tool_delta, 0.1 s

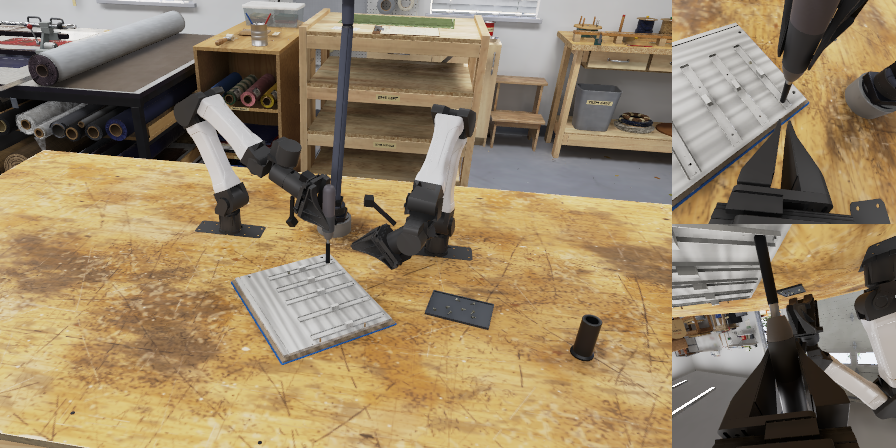R -4 663 1183, 79 31 -53, 56 0 83, 31. L 64 709 1161, -72 64 26, 33 0 94, 9. Camera 798, 1 49 87, 100 -2 0

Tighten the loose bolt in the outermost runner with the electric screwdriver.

R500500500500500500495 L500500500500500500499
